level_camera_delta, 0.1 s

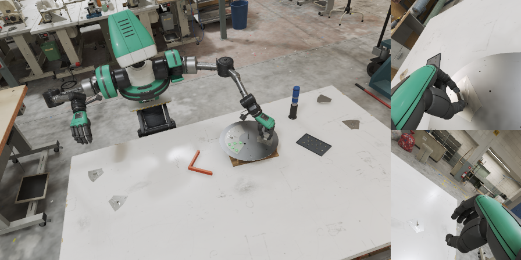R -604 797 919, 10 91 -40, 23 -42 -88, 31, tips 15 24 124, 21 70 125, 4 69 125, -12 71 122, -28 73 109. L 245 998 1034, 1 100 -2, -85 2 53, 8, tips 15 -31 125, 16 -62 126, 7 -45 62, -10 -43 56, -22 -42 51. Base. Camera 1064, -8 66 75, 99 13 0

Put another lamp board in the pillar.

R500500500500500500499t500500500i500500500m500499500l500500500 L500499500500500500504t501503500i500497500m500500500r500501500l500500500 B500500500
